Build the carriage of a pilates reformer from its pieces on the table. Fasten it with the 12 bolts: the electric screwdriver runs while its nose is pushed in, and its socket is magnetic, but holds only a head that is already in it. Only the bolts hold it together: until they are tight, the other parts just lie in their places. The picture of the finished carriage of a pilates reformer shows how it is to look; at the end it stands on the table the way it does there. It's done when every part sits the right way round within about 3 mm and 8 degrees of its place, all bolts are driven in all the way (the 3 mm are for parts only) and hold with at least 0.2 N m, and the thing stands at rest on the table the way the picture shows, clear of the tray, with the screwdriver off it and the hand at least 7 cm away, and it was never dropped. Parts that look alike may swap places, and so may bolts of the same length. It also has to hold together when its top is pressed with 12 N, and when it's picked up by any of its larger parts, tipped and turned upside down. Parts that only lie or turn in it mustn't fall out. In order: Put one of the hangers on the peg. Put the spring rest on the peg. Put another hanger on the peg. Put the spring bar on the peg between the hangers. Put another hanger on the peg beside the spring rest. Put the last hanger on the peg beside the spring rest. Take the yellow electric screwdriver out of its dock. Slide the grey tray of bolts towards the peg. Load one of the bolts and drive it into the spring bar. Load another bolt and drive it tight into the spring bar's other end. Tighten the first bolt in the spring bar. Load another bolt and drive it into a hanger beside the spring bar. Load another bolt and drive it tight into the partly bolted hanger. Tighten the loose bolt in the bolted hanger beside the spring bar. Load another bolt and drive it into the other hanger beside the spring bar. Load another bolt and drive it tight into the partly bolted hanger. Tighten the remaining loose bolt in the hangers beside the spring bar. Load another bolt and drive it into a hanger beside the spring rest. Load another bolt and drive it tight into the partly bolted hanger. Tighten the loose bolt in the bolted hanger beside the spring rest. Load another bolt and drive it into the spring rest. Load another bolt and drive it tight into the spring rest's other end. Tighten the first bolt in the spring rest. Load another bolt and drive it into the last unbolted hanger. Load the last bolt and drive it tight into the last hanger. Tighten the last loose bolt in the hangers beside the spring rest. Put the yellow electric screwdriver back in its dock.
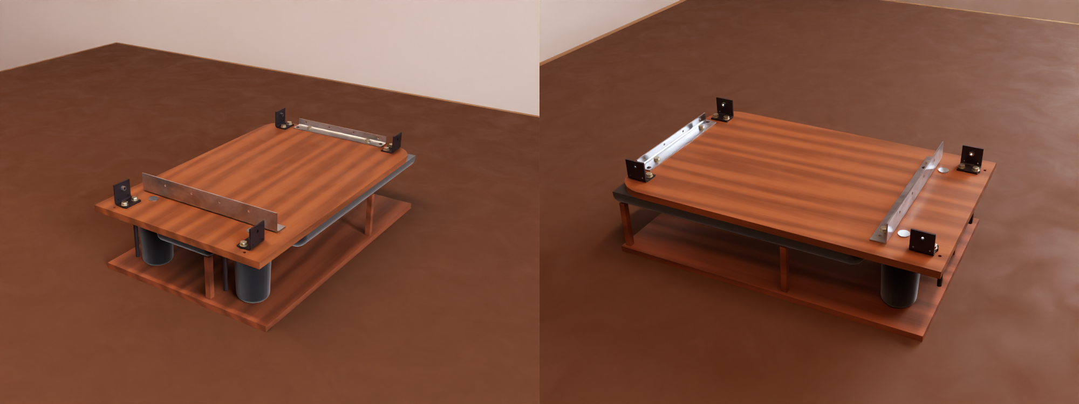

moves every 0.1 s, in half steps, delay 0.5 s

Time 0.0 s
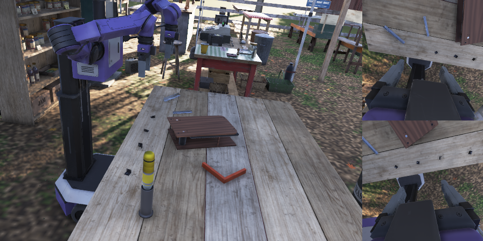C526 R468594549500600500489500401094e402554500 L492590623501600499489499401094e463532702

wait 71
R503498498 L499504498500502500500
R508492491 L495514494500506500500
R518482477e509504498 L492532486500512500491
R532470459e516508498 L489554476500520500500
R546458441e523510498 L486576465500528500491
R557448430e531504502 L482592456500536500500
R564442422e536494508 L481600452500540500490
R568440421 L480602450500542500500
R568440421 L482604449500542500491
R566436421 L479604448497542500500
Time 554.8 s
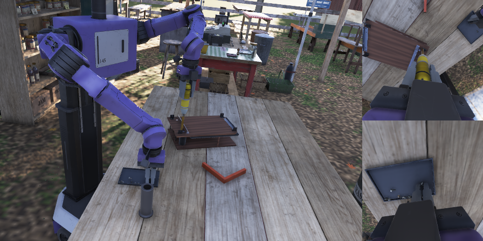C526 R487671457500600500600500499008e423561450 L515608526499600496411497454034e519534608

hold
hold
hold
hold
L500504500
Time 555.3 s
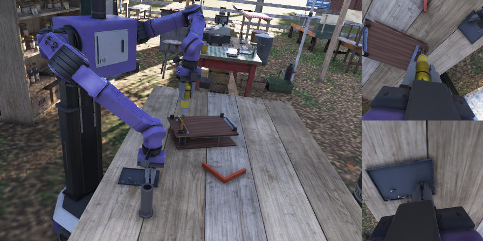C526 R487671457500600500600500499008e423561450 L515609525499600497411498454034e519534607

hold
hold
hold
hold
L501504502
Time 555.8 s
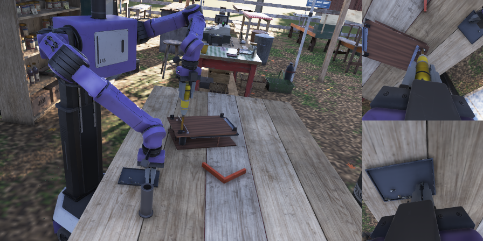C526 R487671457500600500600500499008e423561450 L515609525499600497411498454034e519534607

L501500502
L498496501
hold
hold
L500500500
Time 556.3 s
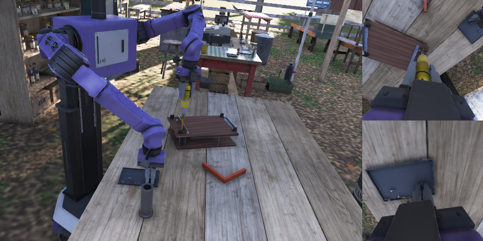C526 R487671457500600500600500499008e423561450 L515609525499600498411498454034e519534607

hold
hold
R500500500500500500497
hold
hold
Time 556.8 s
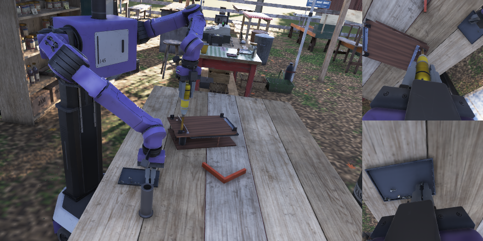C526 R487671457500600500600500499008e423561450 L515608525499600497411498454034e519533607

R500500500500500500497
hold
hold
R501500502500500500505
hold
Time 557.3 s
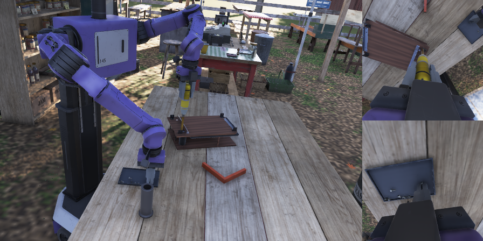C526 R487671457500600500600500499002e423561450 L515608525499600497411498454034e519533607

hold
hold
hold
hold
hold
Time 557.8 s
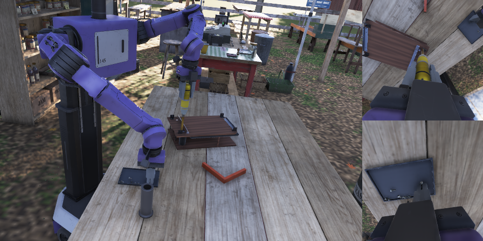C526 R487671457500600500600500499002e423561450 L515608525499600497411498454034e519533607

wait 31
R499498498500500500490
R499488498
R500478503500502500500
R502466516503504498500
R504464535508508494500
R509472568516512488500
R512486599522518483500e491494494
R514494619527522482500 Le503504500
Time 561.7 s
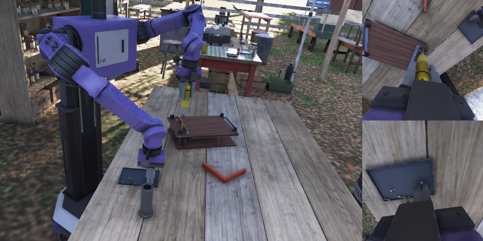C526 R487670457500600500600500499002e423560450 L515608525499600497411498454034e519533607

R512494626528526481500
R508488627528526481500
R500478627530526480500
R496472625528526481500e502482503
R492468623530526483500
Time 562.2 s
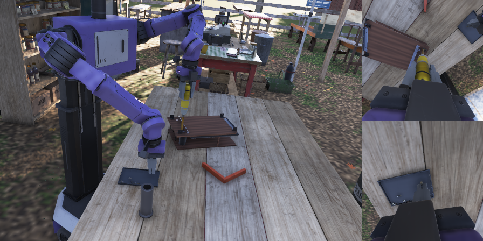C526 R488664468507600507600494492001e421556449 L515608525499600497411498454034e519533607

R491464622528526484500e509484508
R487460620529526486500
R486456621529526486500e486536488
R490452620528528487500
R496448615528528487500
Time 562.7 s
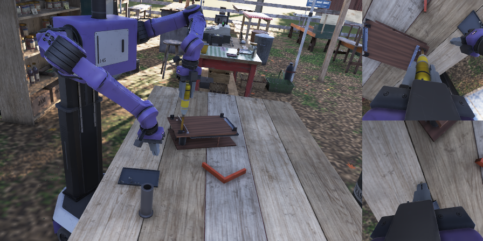C526 R490661495524594525594484470001e421554450 L515608525499600497411498454034e520534607

R506448611527530490500
R520448607527532490500
R535452604526532491500
R556460595524532492500
R572470586521530494500
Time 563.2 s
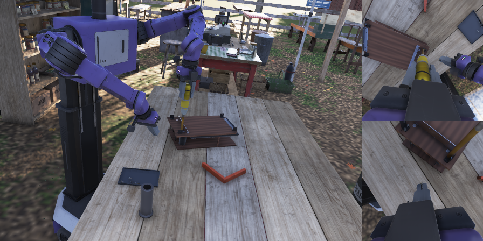C526 R488652522540584537584483449001e421557449 L515608525499600497411498454034e519534607

R589480576518528497500
R599488566514526499500
R607498552512522499500
R611508544510520500500e555530574
R613512538508520501500
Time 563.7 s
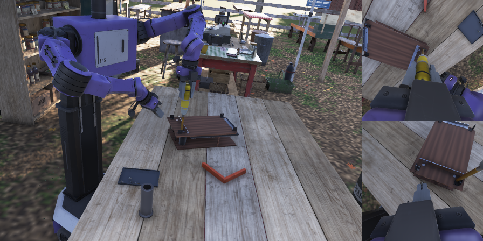C526 R493641546555573541569489428001e425574453 L515608525499600497411498454034e520534607

R609516536508518501500
R586528528506514501500
R560542520503510500500
R532548509
R514548502
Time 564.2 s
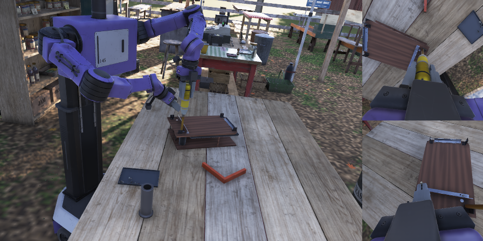C526 R514639560563568538554497416001e439582468 L515608525499600497411498454034e520534607

R503538498
R500526497
R500512497
hold
hold
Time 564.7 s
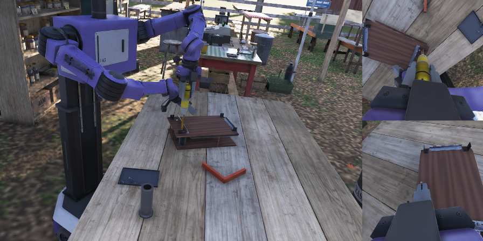C526 R532645566566567534545502411001e447587482 L515608525499600497411498454034e520534607

hold
R500502500500500500500
hold
hold
hold
hold
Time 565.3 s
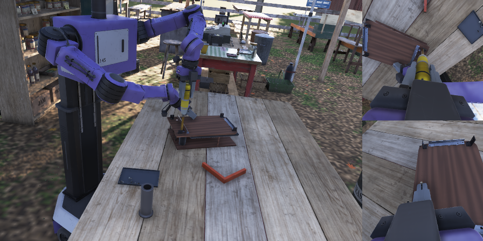C526 R533650566566566534545501411001e446589483 L515608525499600497411498454034e520534607

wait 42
L500494500
L500484500
L501466502
L506446505498500501500
L532440509496500505500
L562440516496500511500
L588446521494500515500e508516534
L599450526492500516500
L598458534490500517500
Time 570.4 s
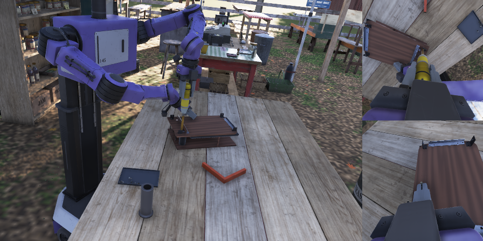C526 R533650566566566534545501411001e446590483 L515607525499600498411498454034e519533608

L594464542490500517500
L588474554489500518500
L584482565490500520500e510528537
L575494576490500520500
L566504585488498521500
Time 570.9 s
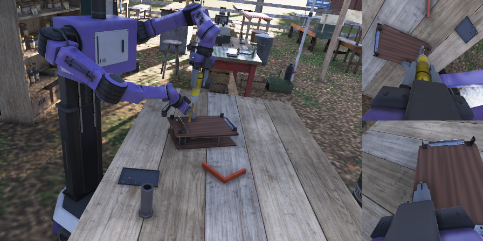C526 R533650566566566534545501411001e446590483 L528594529491599494412489454034e520533614

L555516594488498521500
L543526600490500520500e500538560
L528536604492500519500
L516544605492500519500
L507548602492500519500
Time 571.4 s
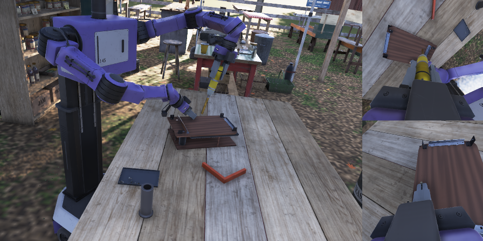C526 R533650566566566534545501411001e446590483 L548589541476596486415472456034e521538622

L500552600492500516500
L492552573494500512500
L486546541496500508500
L483536510
L486526498
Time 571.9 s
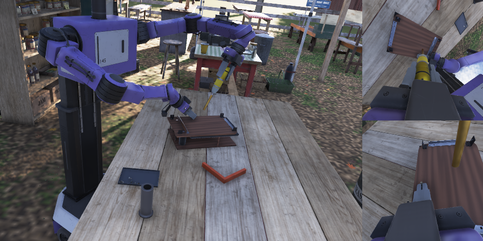C526 R533650566566566534545501411001e446590483 L557595563462590478421456458034e521546636

L489516496
R499502498 L492510496
hold
hold
L499500498
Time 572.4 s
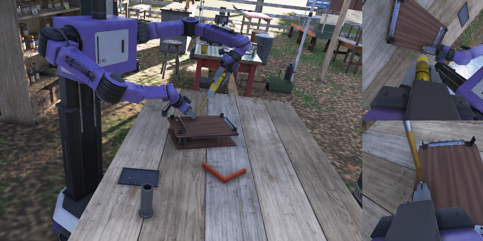C526 R533650566566567534545501411001e446590483 L555606577454585474425447460034e518552646

hold
hold
hold
hold
hold
hold
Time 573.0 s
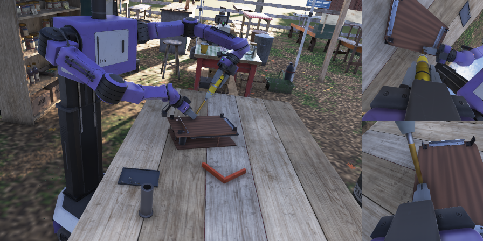C526 R533650566567566534545501411001e446590483 L554608577454585474425447460034e518553646

hold
hold
hold
hold
hold
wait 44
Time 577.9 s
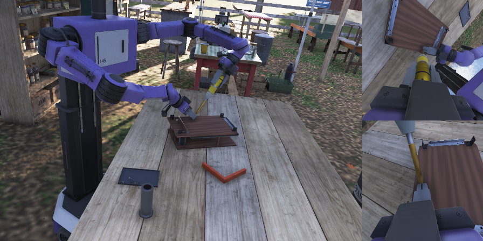C526 R533650566566566534545501411001e446590483 L554609577454585474425447460034e518553646

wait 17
L498498497
L496496495
hold
L499496496
L498500497
L496504498
L495508496
L496508498
hold
hold
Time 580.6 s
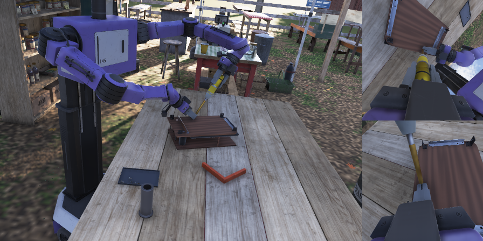C526 R533650566566566534545501411001e446590483 L553608576454585475424448460034e518552646

R501500502 L499502498
R501498502 L500498500
R501496502
hold
hold
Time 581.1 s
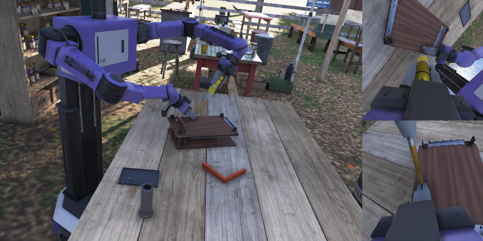C526 R532650565566567534545501410002e446590483 L553609576454585475425448460034e518553646

hold
hold
hold
hold
hold
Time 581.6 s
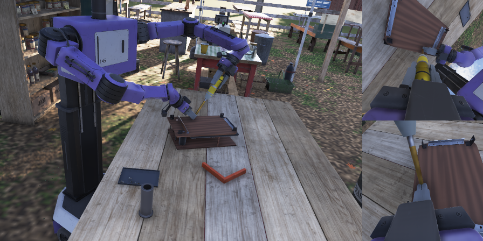C526 R533650565566567534545501410001e446589483 L553609576454585475425448460034e518553646

hold
hold
hold
hold
hold
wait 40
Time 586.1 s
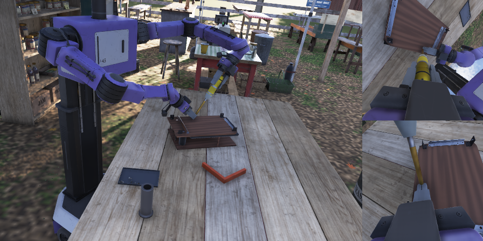C526 R533650566566567534545501411001e446589483 L553609576454585475425448460034e518553646

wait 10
R500500500500500500514
hold
hold
hold
L500494500
R495496496 L504488502
R490488493 L508480504
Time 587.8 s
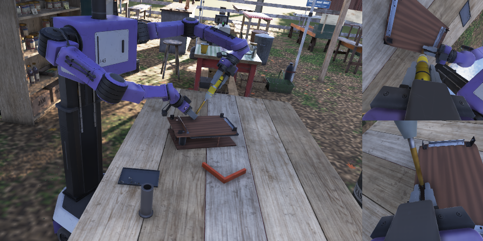C526 R533650566566567534545501411014e446589483 L553609576454585475425447460034e518553646

R480474490 L515468506e502498493
R472464483499498498500 L510460500502500499500
R464458472494494502500 L488460477504500492500
R460460457486488505500e486452451 L460464450508500487500
R454472439477482510500 L439472428508502481500e499478496
R450484423472476513503 L429476418510500480500
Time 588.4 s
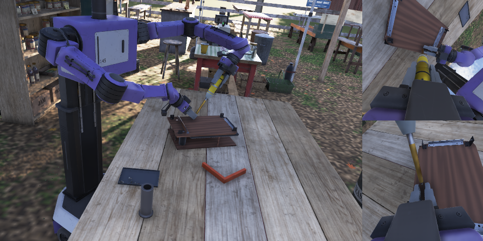C526 R532649565566567534545501410014e446589482 L554608576454585474425447460034e518552646

R444494412469472516500 L426482415510500480500
R443496408468470517496e473424448 L429484416510500480500
R444498409466470515500 L428486417510500480500
R446500411466470515497 L426486418510500480500
R448502411466472515500 L424488419510500480500e509464438
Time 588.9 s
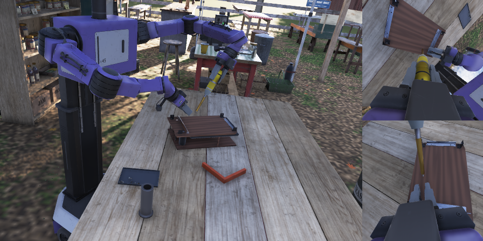C526 R524641556562572532551495414014e443581473 L548601568462590479420456458034e518549645

R447504410468472517500e467454470 L424492419510500480500
R446504408468472517500 L426496418510500480500
R446506408468470517500 L429500418512500479500
R446508408466470515500e466468475 L428502417512500479500e492460399
R446510408465470516500 L432508423510500480500
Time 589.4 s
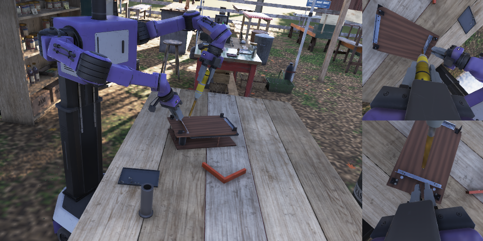C526 R512640537547585525570482431012e437566462 L532598549477596486415474455034e520543637

R446514408465472516500e467480480 L449520438506502485500
R449514406465472516500 L470530460503502490500
R450518407466472515500 L490536480502500496500
R453518408466472515500e472488483 L500532493
R452522409466472515500 L503526498e507512492
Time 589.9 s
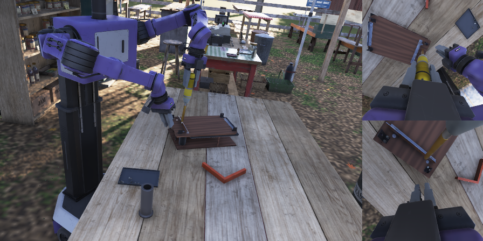C526 R500642517533594512585476453012e430556455 L516598531494600495412492453034e520534619

R449526408465472516503 L500516500
R446530408465470516500
R450528407466472515496 L500500500
R449532406466472515500e476502488
R449534406466472515500
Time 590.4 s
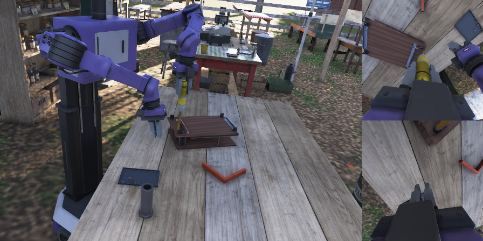C526 R489645496522597493595477479012e422552451 L511605524500600498412499453034e518533606

R449536408466472515500
R454536412468472514500e480512490
R462542429474478512500
R472546449480484510503
R484544472
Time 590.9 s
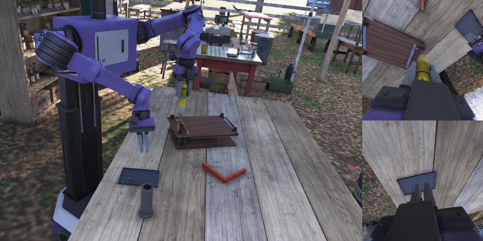C526 R478652476514595472599486505011e416552448 L511607524499600498412499453034e519534606

R494534489494496502496
R499520498
hold
hold
hold
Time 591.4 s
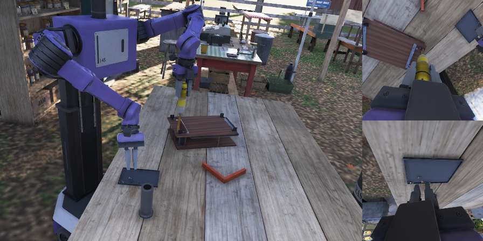C526 R469661460512589456597499524014e413555446 L511607524500600498412499453034e519534606

hold
hold
hold
hold
hold
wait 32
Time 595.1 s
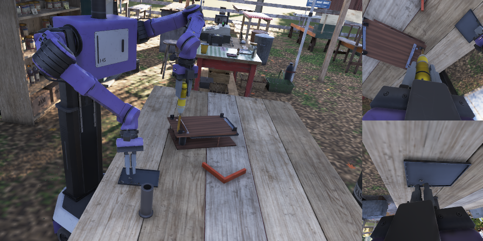C526 R468664459512588455597499525010e414557446 L511607524499600498412499453034e519534606

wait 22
L501500502
L504500502
hold
L504500502
L504500502
L502500499
L499500498
L498502497
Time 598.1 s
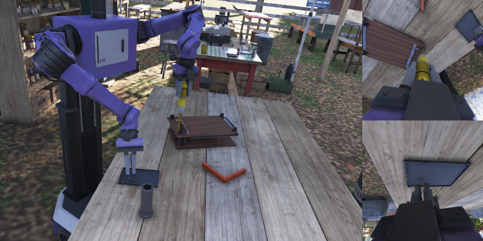C526 R468664459512588455597499525010e414557446 L511607524499600498411498453034e519534606

L497504500
hold
hold
hold
hold
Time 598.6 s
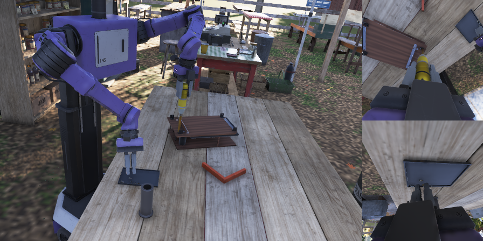C526 R469664459512588455597499525010e414557446 L512607524499600498412499453034e519534606

hold
hold
hold
hold
hold
L500498500499500498500
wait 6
